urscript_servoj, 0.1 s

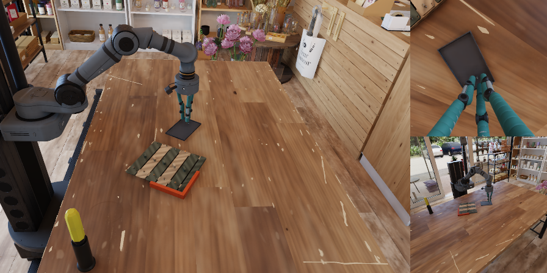R joints 7 -18 42 71 -22 78 -85, 657 68 37, 1 0 -100, -96 28 -1, 16. Torso joints 585. Base. Camera 624 -1090 802, 9 80 -60, 100 -6 6
servoj([0.1175, -0.3112, 0.7344, 1.2417, -0.3889, 1.3669, -1.4811])
rq_move(223)
set_torso([0.585])
set_base([0.000, 0.000, 0.0000])

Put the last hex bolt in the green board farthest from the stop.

servoj([0.1182, -0.3140, 0.7307, 1.2536, -0.3869, 1.3603, -1.4736])
set_base([0.000, 0.000, -0.0001])
